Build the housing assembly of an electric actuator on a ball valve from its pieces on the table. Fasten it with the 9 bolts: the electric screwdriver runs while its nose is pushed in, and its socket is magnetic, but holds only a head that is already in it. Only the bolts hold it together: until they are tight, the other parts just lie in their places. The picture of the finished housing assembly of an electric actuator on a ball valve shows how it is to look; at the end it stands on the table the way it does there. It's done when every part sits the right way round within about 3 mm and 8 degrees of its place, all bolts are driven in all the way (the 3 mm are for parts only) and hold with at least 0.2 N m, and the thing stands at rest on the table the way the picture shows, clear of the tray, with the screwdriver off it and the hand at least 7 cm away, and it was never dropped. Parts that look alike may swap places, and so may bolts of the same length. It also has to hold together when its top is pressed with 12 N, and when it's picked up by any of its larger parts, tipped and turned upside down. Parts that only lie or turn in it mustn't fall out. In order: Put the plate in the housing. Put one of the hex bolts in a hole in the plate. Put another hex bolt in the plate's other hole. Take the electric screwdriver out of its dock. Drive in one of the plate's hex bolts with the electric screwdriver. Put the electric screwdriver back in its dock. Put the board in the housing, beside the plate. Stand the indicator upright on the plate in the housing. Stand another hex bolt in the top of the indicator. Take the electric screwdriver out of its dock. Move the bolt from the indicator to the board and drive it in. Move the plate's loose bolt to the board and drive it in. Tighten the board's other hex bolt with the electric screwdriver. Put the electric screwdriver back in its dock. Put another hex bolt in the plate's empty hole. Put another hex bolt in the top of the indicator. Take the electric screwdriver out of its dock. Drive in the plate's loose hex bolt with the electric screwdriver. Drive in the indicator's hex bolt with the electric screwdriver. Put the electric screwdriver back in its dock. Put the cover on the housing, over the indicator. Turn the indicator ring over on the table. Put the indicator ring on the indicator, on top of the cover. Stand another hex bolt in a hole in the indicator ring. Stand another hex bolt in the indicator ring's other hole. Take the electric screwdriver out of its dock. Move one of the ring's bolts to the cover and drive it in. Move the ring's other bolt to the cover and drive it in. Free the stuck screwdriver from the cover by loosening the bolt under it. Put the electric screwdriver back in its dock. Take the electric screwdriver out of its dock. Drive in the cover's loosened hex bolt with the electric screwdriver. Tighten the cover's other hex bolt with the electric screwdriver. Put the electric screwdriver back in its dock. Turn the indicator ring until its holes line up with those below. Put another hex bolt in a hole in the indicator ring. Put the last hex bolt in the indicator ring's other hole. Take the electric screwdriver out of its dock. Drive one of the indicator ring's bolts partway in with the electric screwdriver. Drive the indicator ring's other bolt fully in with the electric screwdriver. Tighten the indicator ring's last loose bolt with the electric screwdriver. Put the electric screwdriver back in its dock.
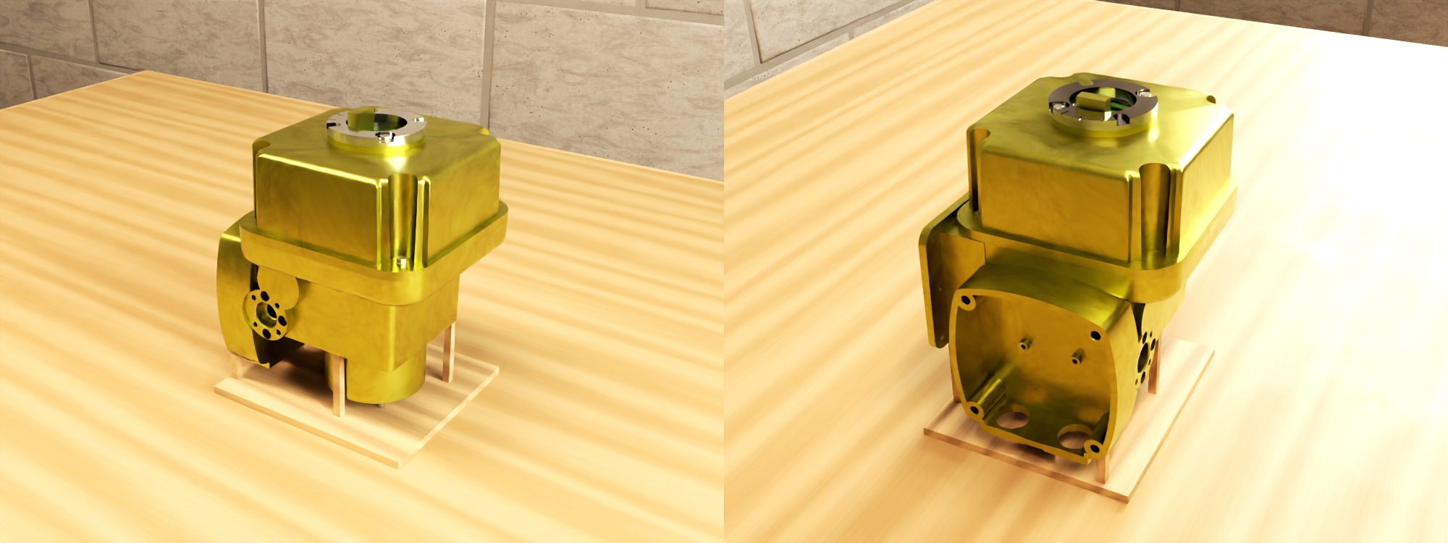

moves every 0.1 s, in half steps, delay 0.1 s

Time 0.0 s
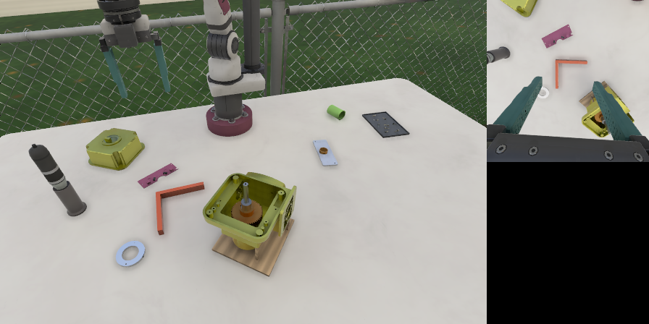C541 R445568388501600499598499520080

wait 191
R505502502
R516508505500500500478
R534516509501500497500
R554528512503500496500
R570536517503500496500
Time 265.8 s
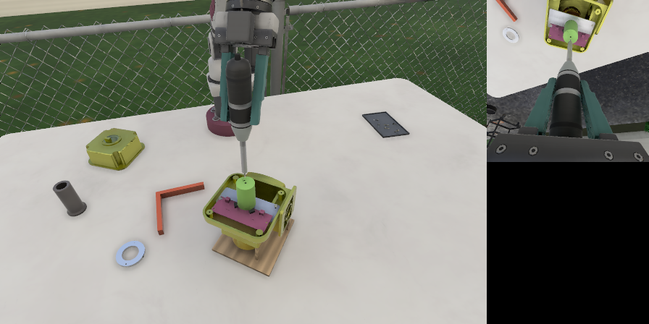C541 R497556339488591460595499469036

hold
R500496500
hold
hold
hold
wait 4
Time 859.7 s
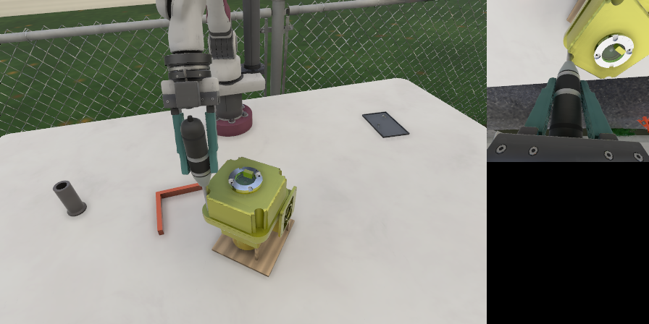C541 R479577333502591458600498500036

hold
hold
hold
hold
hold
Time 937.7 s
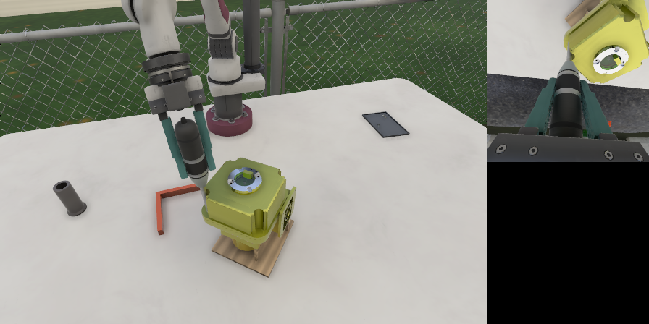C541 R479577333518590461595494530035

R500498500501500490500
hold
R497498499502502487500
R495498498503502485500
hold
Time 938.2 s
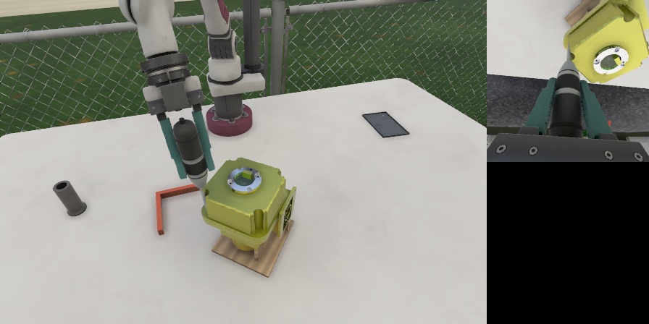C541 R478577333519590462595492529035

hold
hold
hold
hold
hold
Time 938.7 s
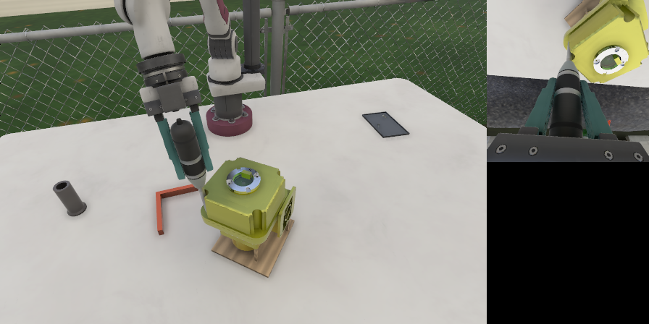C541 R478577332520590462595491529035

hold
hold
hold
hold
hold
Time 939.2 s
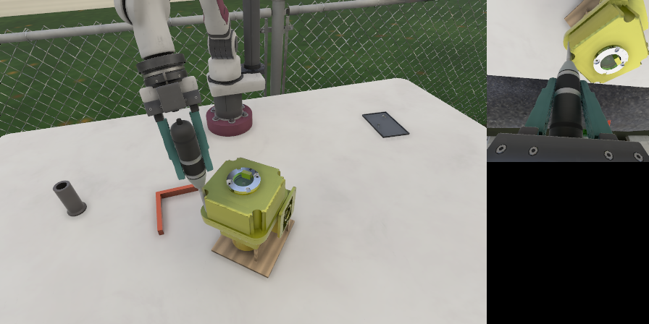C541 R478577332520590462595492529035

hold
hold
hold
hold
hold
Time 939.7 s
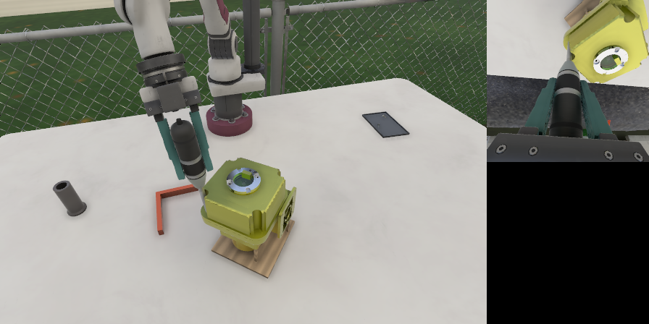C541 R478577332520590462595491529035

hold
hold
hold
hold
hold
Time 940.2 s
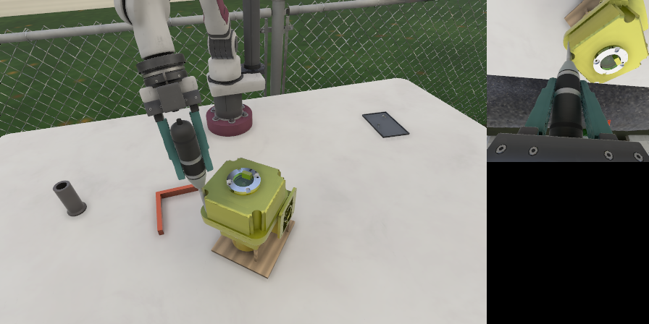C541 R478577332520590462595491529035

hold
hold
hold
hold
hold
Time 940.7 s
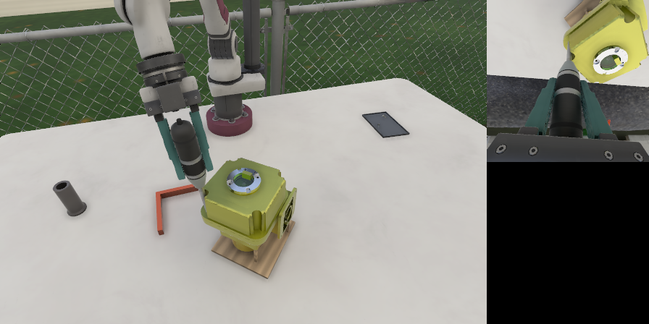C541 R478577332520590462595491529035

hold
hold
hold
hold
hold
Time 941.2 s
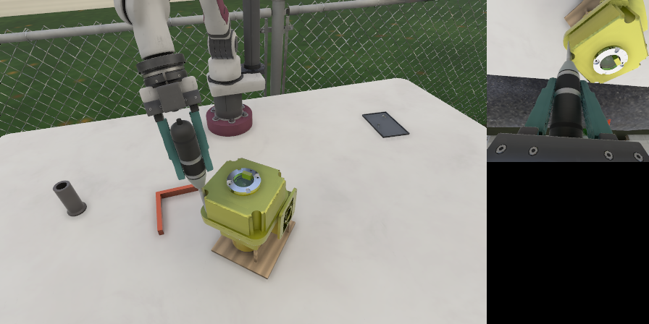C541 R478577332520590462595491529035

hold
hold
hold
hold
hold
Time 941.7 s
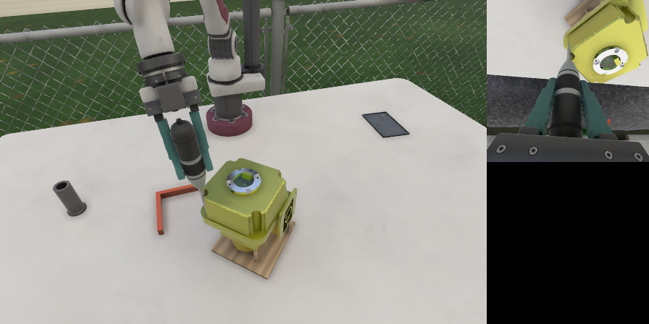C541 R478577332520590461595491529035

hold
R501498502
hold
hold
hold
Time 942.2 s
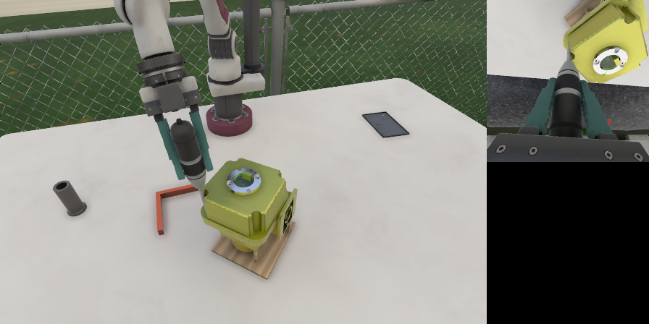C541 R478577332520590462595491529035

hold
hold
hold
hold
hold
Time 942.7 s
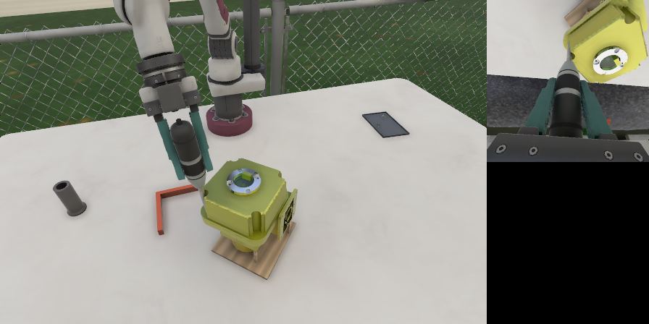C541 R478577332520590461595491529035

hold
hold
hold
hold
R503498501502500492500
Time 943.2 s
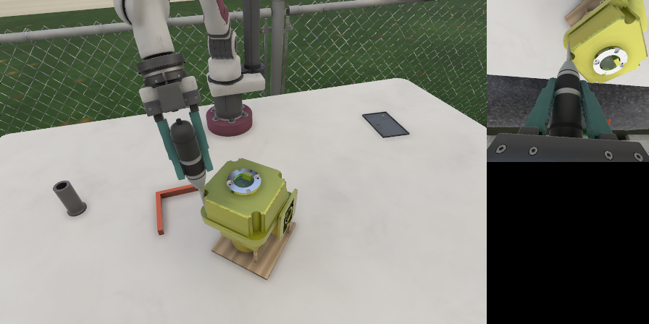C541 R478577332520590462595491529035

R504498503501500493500
R504498503502500495500
R501498502502500495500
hold
hold
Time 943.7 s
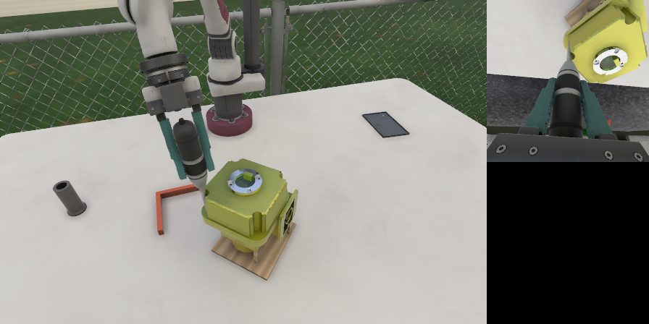C541 R478577332519590461595492529035

hold
hold
hold
hold
hold
